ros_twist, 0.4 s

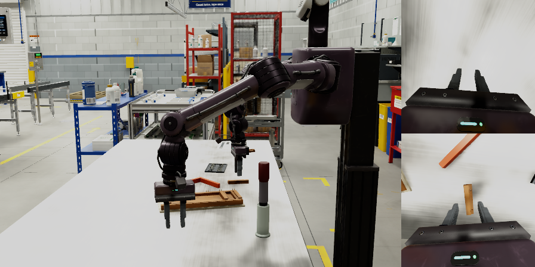R 341 -206 814, 0 0 -100, 20 -98 0, 46. L 520 483 856, 0 0 -100, 97 26 0, 31. Base. Camera 344 1623 1336, 9 -98 -19, -100 -9 -1

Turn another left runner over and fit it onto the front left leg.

right_twist: {linear: {x: 0.001, y: -0.004, z: -0.045}, angular: {x: 0.00, y: 0.00, z: -0.02}}
right_gripper: {position: 0.046}
left_twist: {linear: {x: 0.000, y: 0.000, z: 0.000}, angular: {x: 0.00, y: 0.00, z: 0.00}}
left_gripper: {position: 0.031}
cmd_vel: {linear: {x: 0.000, y: 0.000}, angular: {z: 0.000}}
